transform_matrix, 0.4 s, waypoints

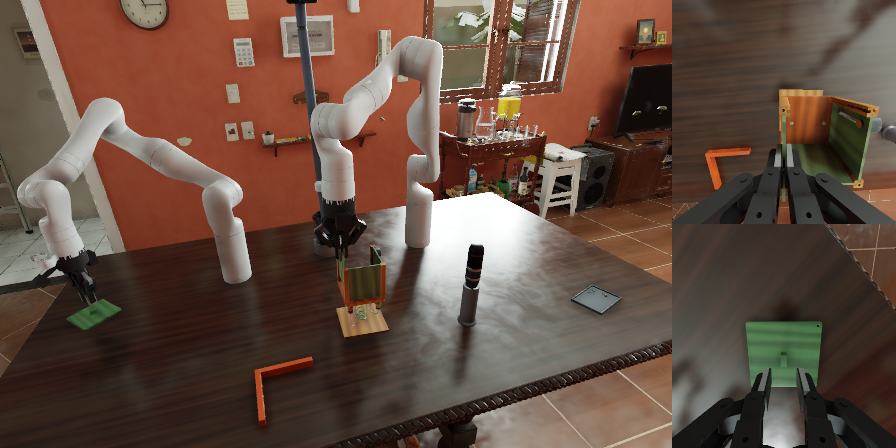R 124 -743 71, 0 0 -100, -73 -68 0, 28. L 399 -57 225, -1 0 -100, 9 100 0, 2. Camera 1140 -254 665, -87 22 -43, 27 96 -5
right matrix: 0.682 -0.731 -0.003 0.124 -0.731 -0.682 0.003 -0.743 -0.005 0.000 -1.000 0.071; gripper: 0.028
left matrix: -0.996 0.091 -0.014 0.399 0.091 0.996 0.001 -0.057 0.014 -0.001 -1.000 0.225; gripper: 0.002

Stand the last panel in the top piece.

right matrix: 0.686 -0.728 -0.002 0.124 -0.728 -0.686 0.002 -0.742 -0.003 0.000 -1.000 0.071; gripper: 0.027
left matrix: -0.996 0.085 -0.011 0.398 0.085 0.996 -0.001 -0.057 0.010 -0.002 -1.000 0.204; gripper: 0.000
